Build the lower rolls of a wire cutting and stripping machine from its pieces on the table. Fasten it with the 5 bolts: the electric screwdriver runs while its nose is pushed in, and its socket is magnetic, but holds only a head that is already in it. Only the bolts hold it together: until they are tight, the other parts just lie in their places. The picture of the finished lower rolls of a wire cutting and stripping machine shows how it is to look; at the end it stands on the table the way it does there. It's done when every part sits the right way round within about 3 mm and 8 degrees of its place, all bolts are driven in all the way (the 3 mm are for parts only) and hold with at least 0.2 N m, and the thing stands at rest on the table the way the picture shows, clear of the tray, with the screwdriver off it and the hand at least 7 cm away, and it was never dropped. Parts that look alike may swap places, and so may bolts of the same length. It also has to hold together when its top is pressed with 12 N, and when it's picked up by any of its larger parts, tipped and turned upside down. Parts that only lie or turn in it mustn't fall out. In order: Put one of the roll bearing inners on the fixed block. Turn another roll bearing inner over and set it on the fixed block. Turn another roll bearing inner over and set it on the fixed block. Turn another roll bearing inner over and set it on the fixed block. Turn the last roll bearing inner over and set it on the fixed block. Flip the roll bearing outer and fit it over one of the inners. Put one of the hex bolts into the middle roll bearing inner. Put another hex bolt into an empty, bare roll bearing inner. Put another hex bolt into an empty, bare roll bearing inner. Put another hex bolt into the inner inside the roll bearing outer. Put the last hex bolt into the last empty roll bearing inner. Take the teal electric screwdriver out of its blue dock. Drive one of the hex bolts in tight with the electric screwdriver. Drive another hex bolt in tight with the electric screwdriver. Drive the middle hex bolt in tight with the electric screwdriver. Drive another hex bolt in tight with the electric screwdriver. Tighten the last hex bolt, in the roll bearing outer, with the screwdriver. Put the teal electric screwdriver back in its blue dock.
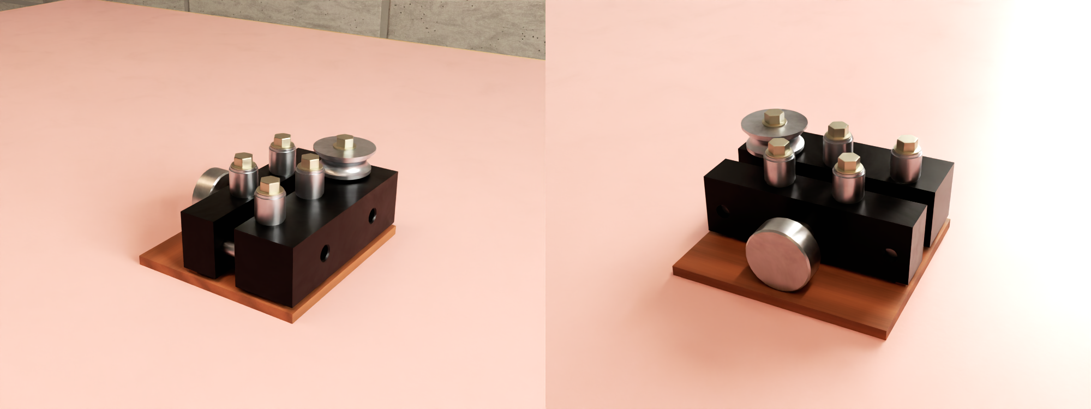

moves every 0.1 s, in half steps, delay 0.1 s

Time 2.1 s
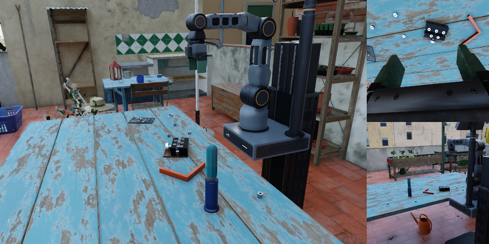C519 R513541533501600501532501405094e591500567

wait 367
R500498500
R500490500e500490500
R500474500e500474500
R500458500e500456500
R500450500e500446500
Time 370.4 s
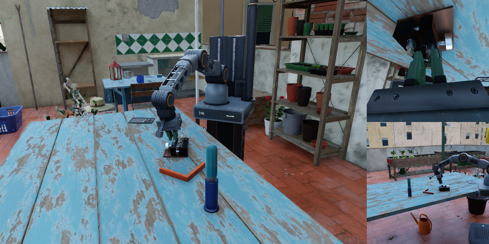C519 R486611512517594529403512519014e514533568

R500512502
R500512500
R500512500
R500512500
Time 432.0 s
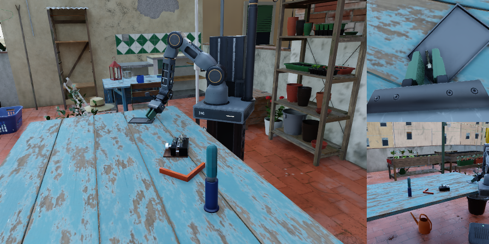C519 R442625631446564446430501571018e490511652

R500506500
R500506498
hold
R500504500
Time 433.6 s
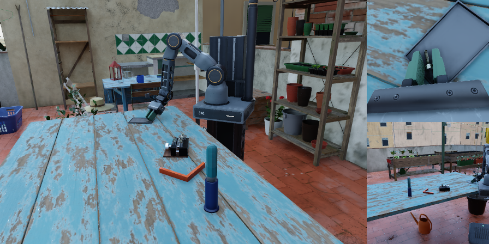C519 R442626631446564446430501571018e489513652

hold
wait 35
R500498500
R500484500502498502500
R502466498504496504500
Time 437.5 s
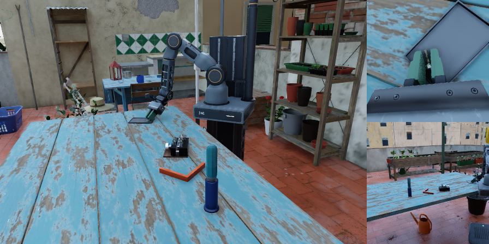C519 R442626631446564446430501571014e489513652

R506454485509486509500
R512456467513474513500
R515464457514468516500
R517474454512466517500
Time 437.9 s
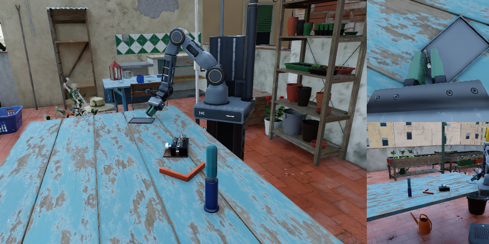C519 R443618628447564444423492564014e494506649

R519480454512464515500
R519486454512464515500
R519488456512464515500
R519488458512464515500
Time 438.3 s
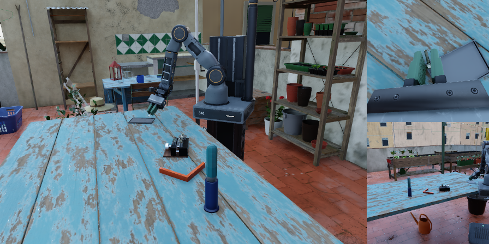C519 R447614619454564438412477541014e497502644

R516490460510466515500
R516492460510466515500
R516494460510464517500
R518494460510464517500
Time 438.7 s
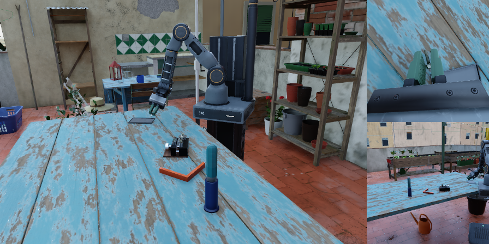C519 R451612610463564433408464516014e498501640

R518496462508466517500
R516496462508464517500
R516494464508466517500
R514494463508466519500
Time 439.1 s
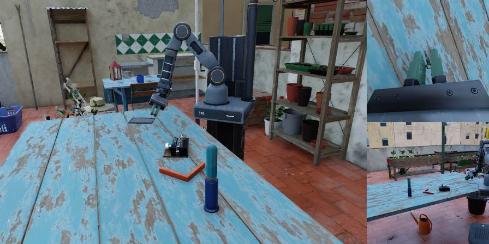C519 R454611602473565429412453490014e499500636

R516494464508466519500
R514494467508464519500
R514494467506464519500
R514494467506466519500
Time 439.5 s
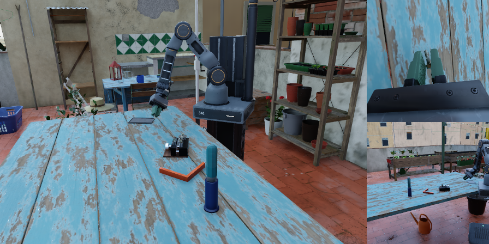C519 R458610595482566427425443466014e500499632

R516496467506466519500
R516494467506466521500
R513494469504466519500
R513494469504466519500
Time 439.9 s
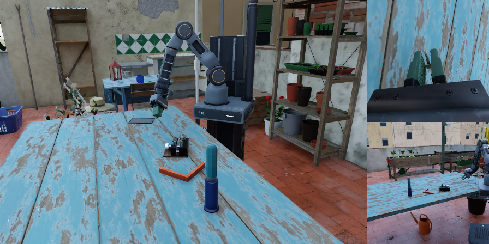C519 R461609588491567427445435447014e501498628

R514494467504466521500
R514494467504464521500
R516496467504464521500
R515496469502466520500
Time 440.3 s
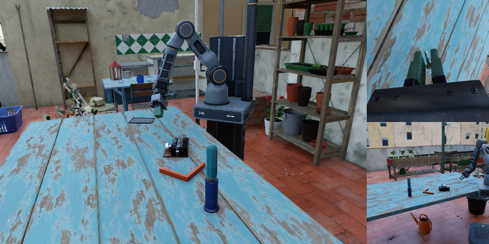C519 R464607581500569427470431434014e502498625

R513496469502466520500
R513496469502466520500
R513496469500466520500
R515494471500466520500
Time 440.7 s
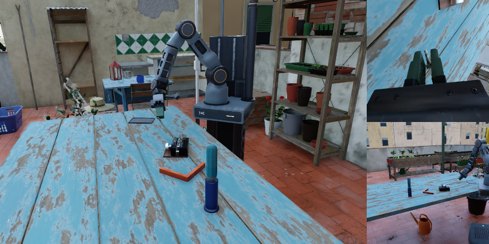C519 R467607575507570429498429429014e503498621

R513494471500466520500
R513494471502466520500
R513494469500464520500
R512494467500464520500
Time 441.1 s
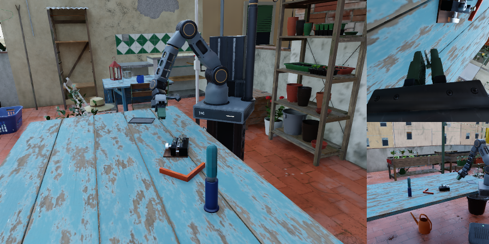C519 R470606569514572432525431432014e504498618

R512494465498466520500
R514496467498466520500
R515496469498466520500
R513496469498466520500
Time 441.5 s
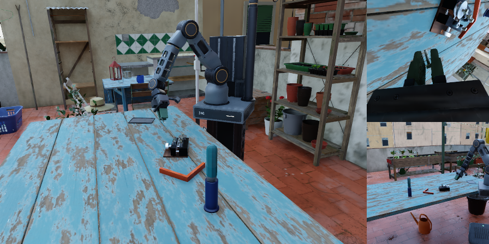C519 R472605562520574436551436443014e506498614

R513496469498466520500
R514496467498464520500
R514496467498464518500
R514496467496466518500
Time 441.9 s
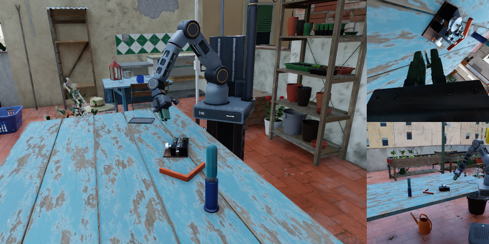C519 R475604555525576440572444459014e507498610

R514496467496466520500
R514494467496466520500
R514494465496466520500
R514496465494466519500
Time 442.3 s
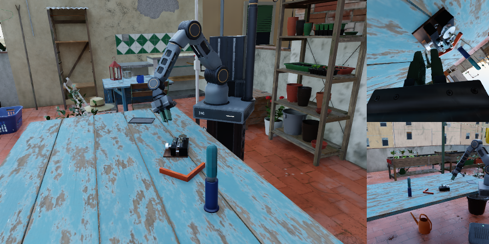C519 R478603549529578445587455481014e508499606

R516496464494464519500
R514496463494464517500
R514496461496464518500
R514498461494466517500
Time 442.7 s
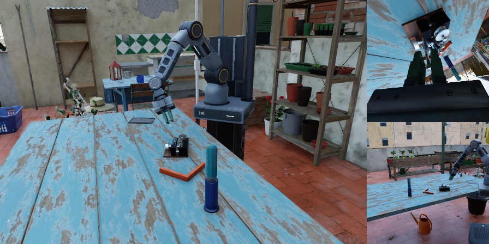C519 R481602541532580450594467506014e510500602

R516502460494466517500
R519506458494464517500
R519514458496464516500
R516524464497468514500
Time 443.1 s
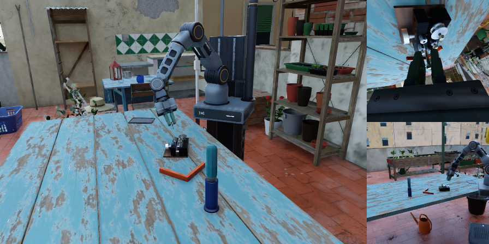C519 R484603533534583455593479531014e511502597

R511530477497478510500
R505530490500488504500
R500520498
R500508500500498500500
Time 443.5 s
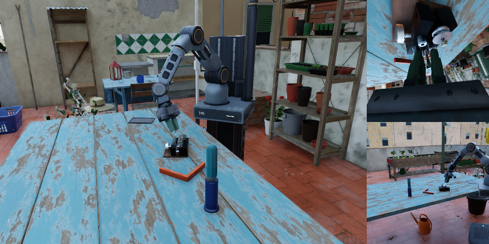C519 R487608527535584460587486547014e510506592

hold
hold
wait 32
R498502500
R496506502
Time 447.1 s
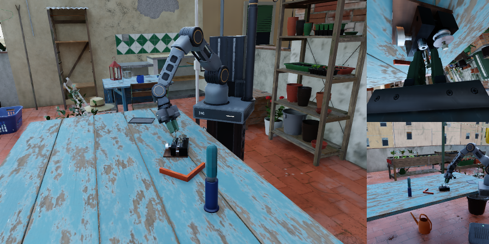C519 R487609527536584460587486548014e509507591

R496508502
R498506500
R498504500
R500504500
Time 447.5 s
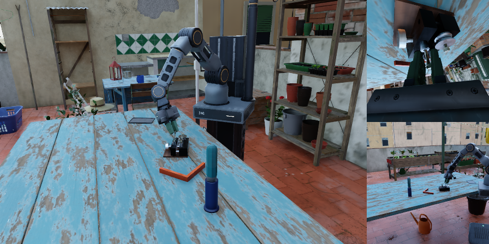C519 R486611527536584460587486548014e509508591

R500508500
R500512500
R500512500
R500512500
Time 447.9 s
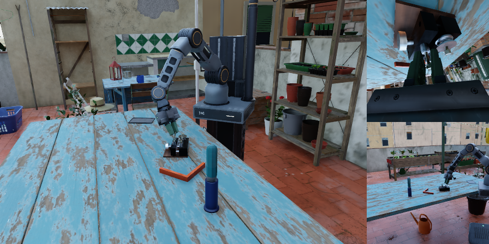C519 R486612527536584460587486548014e508508590

R500512500
R500512500
R500508500
R500506500
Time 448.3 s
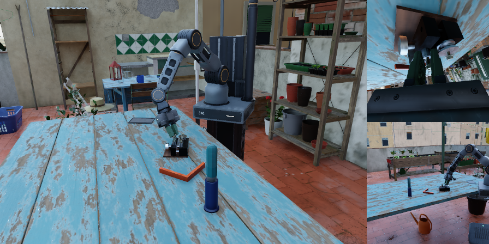C519 R486615527536584460587486548014e507510590

R500504500
hold
hold
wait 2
R500500500500500500514
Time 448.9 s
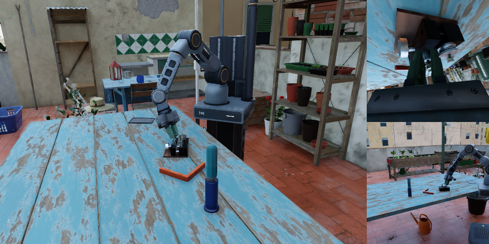C519 R486616527536584460587486548014e507510589

R500500500500500500506
hold
hold
hold
hold
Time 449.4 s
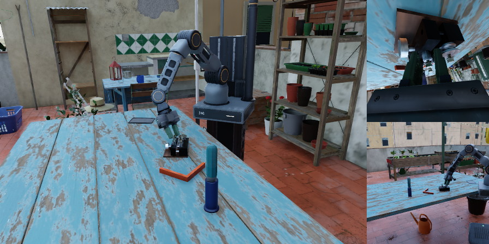C519 R486616527536584460587486548020e507510589

hold
hold
hold
hold
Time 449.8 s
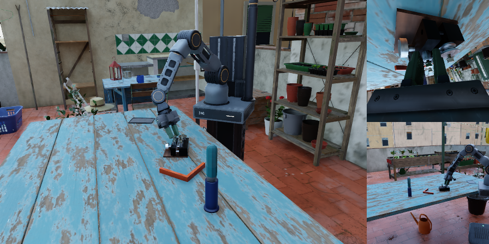C519 R486616527536584460587486548020e507510589

hold
hold
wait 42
R500490500
R502472498
